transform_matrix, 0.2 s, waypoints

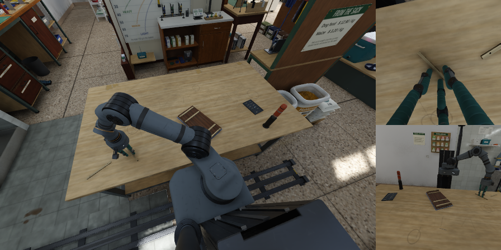R 418 422 23, 0 0 -100, -54 84 0, 34. Base. Camera 8 148 802, 54 -16 -83, -29 -96 0
matrix: -0.842 -0.540 0.005 0.418 -0.540 0.842 -0.001 0.422 -0.004 -0.003 -1.000 0.023; gripper: 0.034
base: 0.000 0.000 0.000

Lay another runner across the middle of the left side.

matrix: -0.841 -0.541 0.001 0.417 -0.541 0.841 0.004 0.422 -0.003 0.003 -1.000 0.021
